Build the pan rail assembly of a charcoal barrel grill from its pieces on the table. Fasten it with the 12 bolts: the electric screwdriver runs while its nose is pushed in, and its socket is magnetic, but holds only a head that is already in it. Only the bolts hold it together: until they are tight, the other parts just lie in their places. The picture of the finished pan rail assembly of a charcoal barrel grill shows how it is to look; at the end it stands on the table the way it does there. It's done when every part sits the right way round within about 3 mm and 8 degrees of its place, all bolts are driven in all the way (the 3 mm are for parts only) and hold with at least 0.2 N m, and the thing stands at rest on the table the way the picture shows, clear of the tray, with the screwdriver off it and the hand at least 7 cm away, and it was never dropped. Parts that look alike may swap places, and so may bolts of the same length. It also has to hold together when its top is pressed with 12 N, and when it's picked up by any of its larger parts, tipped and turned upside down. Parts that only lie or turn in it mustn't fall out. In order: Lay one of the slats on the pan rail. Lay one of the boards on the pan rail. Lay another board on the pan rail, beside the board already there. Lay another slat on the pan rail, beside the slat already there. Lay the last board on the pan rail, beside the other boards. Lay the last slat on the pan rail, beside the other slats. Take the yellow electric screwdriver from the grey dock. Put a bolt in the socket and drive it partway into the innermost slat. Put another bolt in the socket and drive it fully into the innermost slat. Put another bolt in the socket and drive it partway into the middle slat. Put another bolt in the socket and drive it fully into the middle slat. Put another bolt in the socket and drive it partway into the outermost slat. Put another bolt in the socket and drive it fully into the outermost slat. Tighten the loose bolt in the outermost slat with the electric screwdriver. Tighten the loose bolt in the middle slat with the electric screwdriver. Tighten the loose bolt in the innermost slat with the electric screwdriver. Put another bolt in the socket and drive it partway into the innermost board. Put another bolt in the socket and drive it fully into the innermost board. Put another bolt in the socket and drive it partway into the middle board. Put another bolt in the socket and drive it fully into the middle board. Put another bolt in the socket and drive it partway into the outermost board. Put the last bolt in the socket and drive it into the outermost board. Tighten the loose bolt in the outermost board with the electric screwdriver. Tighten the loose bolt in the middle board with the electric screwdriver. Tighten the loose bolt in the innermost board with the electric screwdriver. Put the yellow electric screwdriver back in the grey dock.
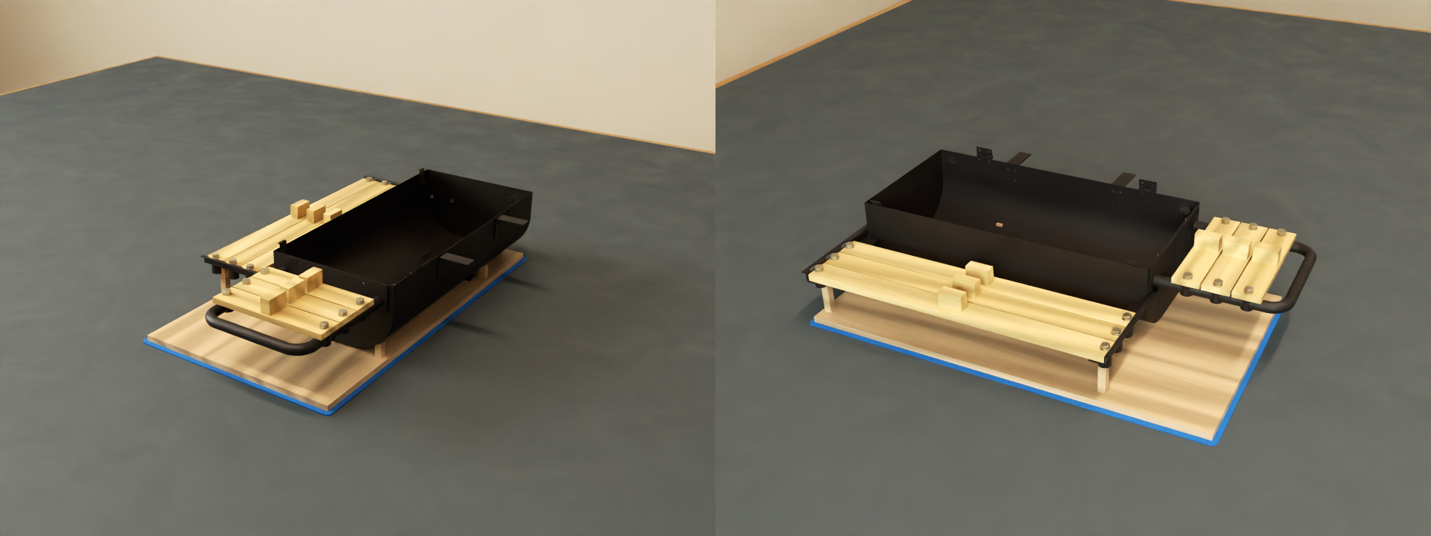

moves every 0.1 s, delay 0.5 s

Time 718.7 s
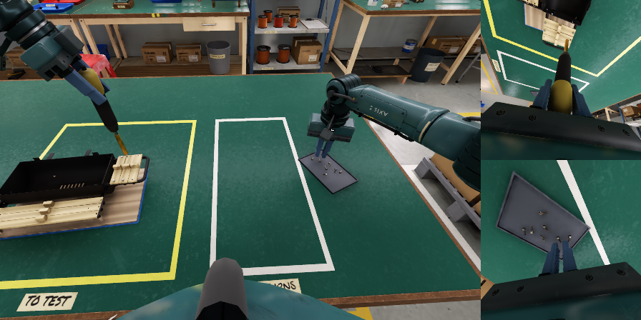C545 R561622377500600505403499525009e593559308 L429566362543590512474500596035e391541287

L500501500
L500502499
hold
L499501500
L499502500
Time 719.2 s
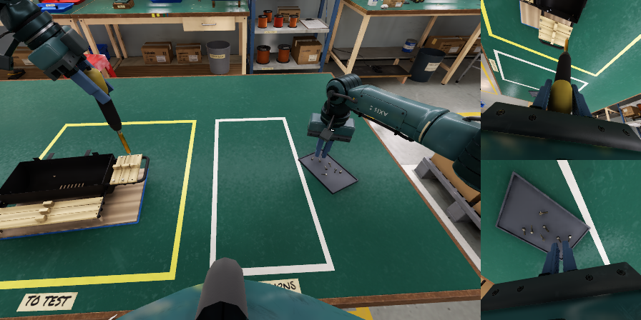C545 R561623377500600505403499525009e593559308 L429567365543590512474500596035e394541289

L500499500
hold
hold
hold
hold
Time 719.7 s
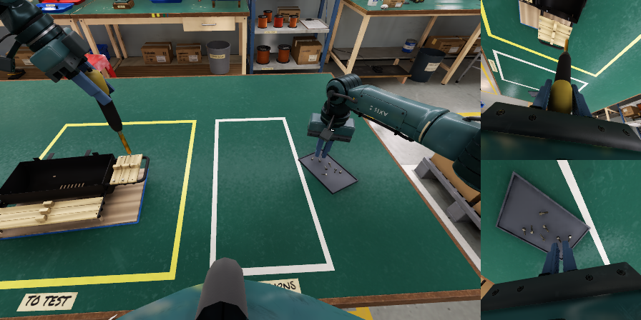C545 R561622377500600505403499525009e593559308 L429568365543590512474500596035e393542288

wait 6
L500498500
L499497500
L499498500
hold
L500501500
L500501500
L500501499
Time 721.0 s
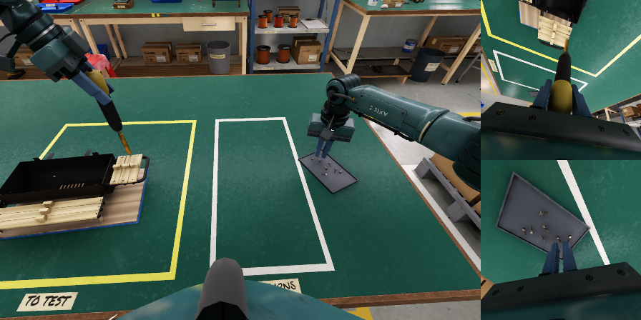C545 R561622377500600505403499525009e593559308 L429568365543590512474500596035e394542289

L500499500
hold
hold
hold
hold
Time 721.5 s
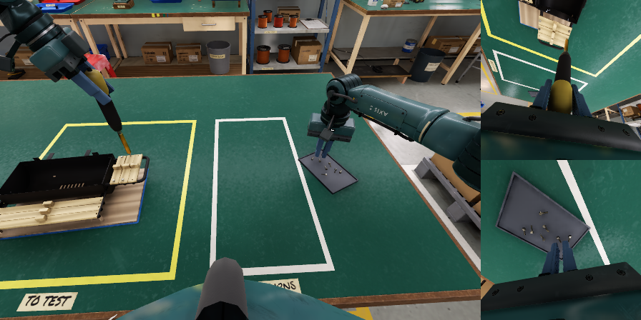C545 R561622377500600505403499525009e593559308 L429568365543590512474500596035e394542289

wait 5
L500498499
L499498498
hold
L500500499
L501501499
L501501499
L500501500
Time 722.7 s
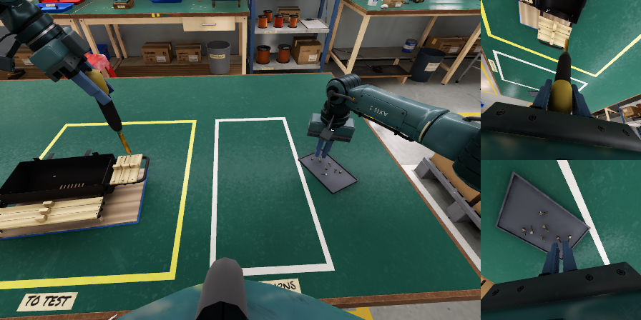C545 R561623377500600505403499525009e593559308 L429568365543590512474500596035e394542289

L500501500
L500501500
hold
hold
L500500500
